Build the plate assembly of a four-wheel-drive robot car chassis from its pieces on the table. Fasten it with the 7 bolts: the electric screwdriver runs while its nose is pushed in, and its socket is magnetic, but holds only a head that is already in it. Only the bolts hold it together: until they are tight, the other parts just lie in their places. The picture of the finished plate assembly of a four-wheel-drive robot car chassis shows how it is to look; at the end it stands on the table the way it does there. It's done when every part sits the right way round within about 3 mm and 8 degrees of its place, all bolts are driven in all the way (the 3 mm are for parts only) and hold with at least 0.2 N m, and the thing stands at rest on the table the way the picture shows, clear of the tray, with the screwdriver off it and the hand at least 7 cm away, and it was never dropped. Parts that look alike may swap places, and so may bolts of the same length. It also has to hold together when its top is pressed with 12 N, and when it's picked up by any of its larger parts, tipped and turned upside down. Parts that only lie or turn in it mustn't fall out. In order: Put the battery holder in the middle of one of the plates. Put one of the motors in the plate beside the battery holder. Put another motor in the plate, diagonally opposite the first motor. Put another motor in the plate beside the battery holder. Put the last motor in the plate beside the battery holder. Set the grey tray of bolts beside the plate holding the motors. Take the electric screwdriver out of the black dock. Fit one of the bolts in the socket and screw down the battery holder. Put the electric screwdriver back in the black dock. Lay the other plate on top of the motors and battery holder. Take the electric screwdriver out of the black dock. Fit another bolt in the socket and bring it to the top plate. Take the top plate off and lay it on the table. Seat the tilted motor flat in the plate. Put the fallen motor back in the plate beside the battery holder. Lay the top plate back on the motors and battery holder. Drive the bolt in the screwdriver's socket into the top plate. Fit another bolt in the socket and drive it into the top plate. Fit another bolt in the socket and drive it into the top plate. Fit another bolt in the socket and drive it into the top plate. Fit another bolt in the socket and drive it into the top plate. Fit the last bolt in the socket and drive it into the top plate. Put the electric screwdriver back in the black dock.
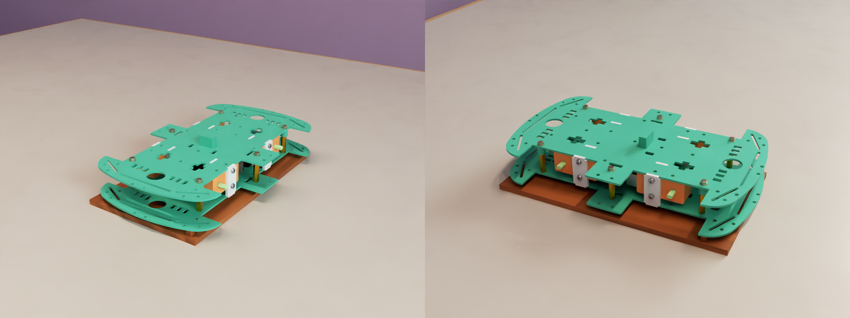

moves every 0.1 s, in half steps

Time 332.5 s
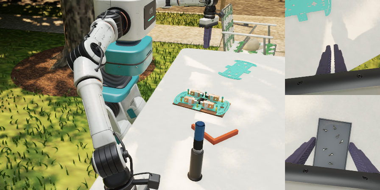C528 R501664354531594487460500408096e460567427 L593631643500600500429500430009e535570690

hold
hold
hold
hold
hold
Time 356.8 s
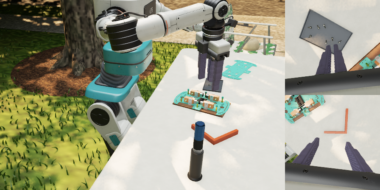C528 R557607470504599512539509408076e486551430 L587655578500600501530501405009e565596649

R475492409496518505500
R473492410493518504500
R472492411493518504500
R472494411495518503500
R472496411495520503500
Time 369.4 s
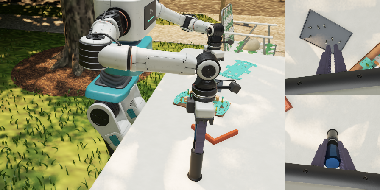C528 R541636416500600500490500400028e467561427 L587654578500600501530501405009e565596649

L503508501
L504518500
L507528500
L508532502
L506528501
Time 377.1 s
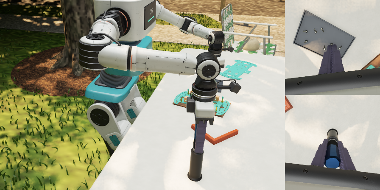C528 R541635416500600501491501400028e467561427 L589663577500600500529500404002e564599648

R500470500500500500500 L501474502493522500500
R499454498 L502474503487538501500
R499440498 L503478505482554502500
R500426500 L505482508478566500500
R500418500e506478501 L506488510475572497500
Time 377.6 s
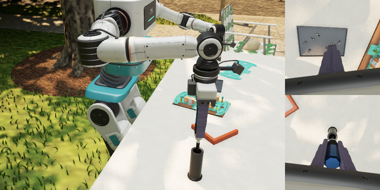C528 R541619416500600500490500400028e466559427 L590657579496599485481485403002e562595656

R500416504 L508492512471574492500
R504420509 L510494515471576488500
R507432522504502500500 L508494516471576485500
R513446539509502499500 L508492516470574483500
R519466559512502497500 L508496516470572479500
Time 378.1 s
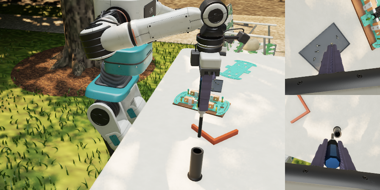C528 R542602421501600504489504401028e470554427 L592655583491593465425470441002e555591668

R524482575514504496500 L510496515468570476500
R525492584515504497500 L509498513467570471500
R526494588513502499500e516490502 L509498511466568469500
R526496588512502497500 L507498507469560470500
R527496587512504497500 L504500507472552471500
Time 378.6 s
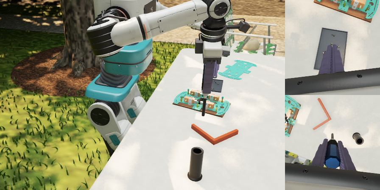C528 R550599446504599517486517402028e474552428 L594654586485581444401489511002e549591673

R527498590512504497500 L500502504480538477500
R528498591512502497500 L502500503489522486500
R527500590511502498500e529488508 L501500502493512493500
R529502586511502498500
R529502586511502498500
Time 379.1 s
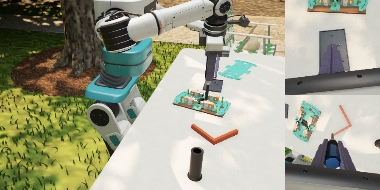C528 R557600469506597525485526405028e483550429 L594655587483578439404500527002e548593674

R529506586511504498500
R529508586511504495500
R530506588511502495500
R527506587511502498500e543490515
R528508584511502498500
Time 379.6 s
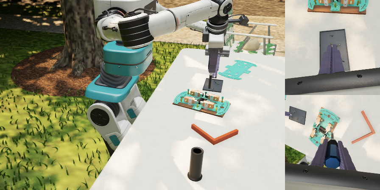C528 R565602493509594534483535408028e495549433 L594654587483578439404500527002e548593674

R529510581511502498500
R529510581511502498500
R530506583509502496500
R529506586509504496500
R527508587511504498500e547498529
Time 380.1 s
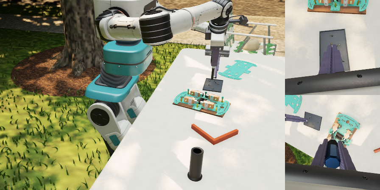C528 R574605519512589543481545413028e508549439 L594655587483578439404500527002e548593674

R526512585512502497500
R528516584512502497500
R528518584512502497500
R527522583513504499500
R528528580515504497500
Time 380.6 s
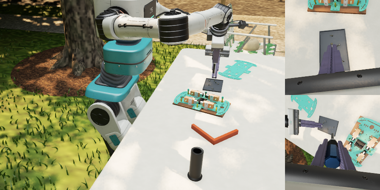C528 R581611543514584553479555419028e522552449 L594655587483578439404500527002e548593674

R525534576515504497500e536524534
R524538570512502497500
R521540558509502496500
R515540545508502497500
R512536533
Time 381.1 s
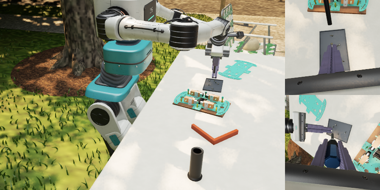C528 R586622560516578561479563425028e531559459 L594655587483578439404500527002e548593674

R509532525
R506522517
R502512511
R500504504
hold
